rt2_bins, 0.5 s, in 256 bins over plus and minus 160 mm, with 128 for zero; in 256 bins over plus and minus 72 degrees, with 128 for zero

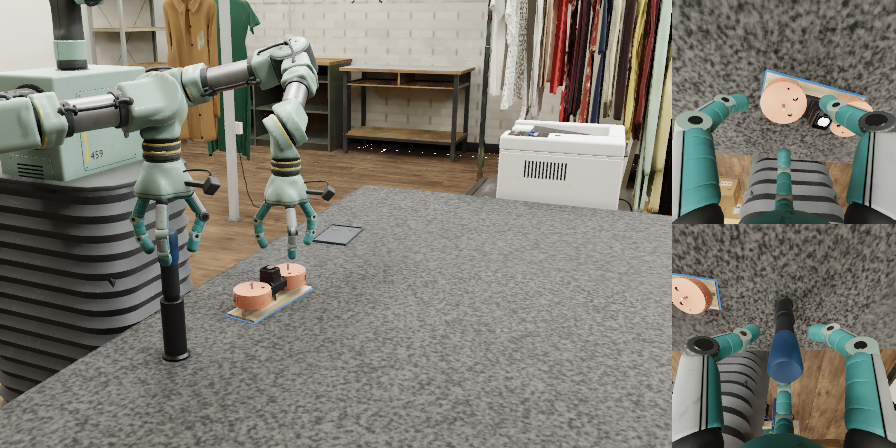R 437 -256 194, 0 -1 -100, -51 -86 1, 62, tips 0 -39 147, 34 20 147, -34 19 146. L 487 65 107, 0 -1 -100, 59 -80 1, 89, tips 0 53 147, 46 -26 147, -45 -26 147. Base. Camera 1097 -1095 555, -38 88 -30, 92 40 0

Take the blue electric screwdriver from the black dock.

0 127 128 103 128 128 128 143 128 128 128 128 128 128 128 128 128 128 128 128 128 128 128 95 128 128 128 128 128 128 128 128 128 128 128 128
